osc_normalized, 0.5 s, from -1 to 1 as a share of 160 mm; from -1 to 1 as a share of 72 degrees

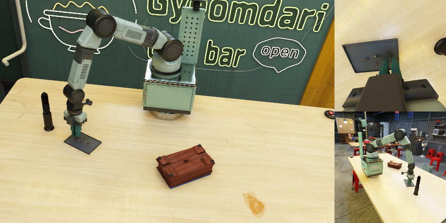R 284 -418 787, 4 -1 -100, -38 -93 0, 11. Camera 1511 -35 1917, -79 2 -61, -4 99 9

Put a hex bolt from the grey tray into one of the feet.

[0.000, 0.000, -0.049, 0.000, 0.000, 0.000, 0.76]
